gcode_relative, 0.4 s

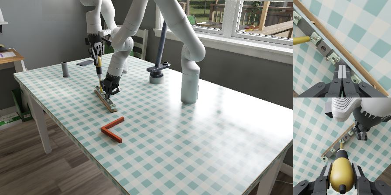R 416 -29 991, 0 1 -100, 85 53 1, 36. L 427 63 816, 18 -30 -94, -46 82 -35, 0. Camera 981 1032 1339, -59 -68 -44, -76 65 -1

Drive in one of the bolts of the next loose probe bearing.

T1 G91 G1 X-0.5 Y0.3 Z-7.3 A0.0 B0.0 C0.0 S26.5
